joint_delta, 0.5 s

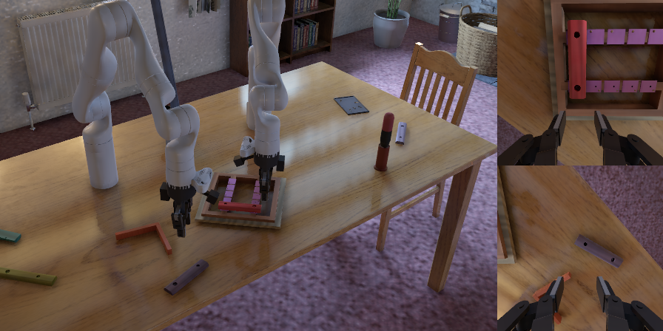R joints -1 35 -3 88 2 56 42, 564 -320 145, 0 0 -100, 70 -71 0, 48. L joints 38 46 3 76 -2 58 100, 522 -8 100, 1 0 -100, -72 70 -1, 42. Camera 1621 -916 1126, -66 51 -55, 60 80 2

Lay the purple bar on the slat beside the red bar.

R563526563489454483273500 L441386521613491500527506
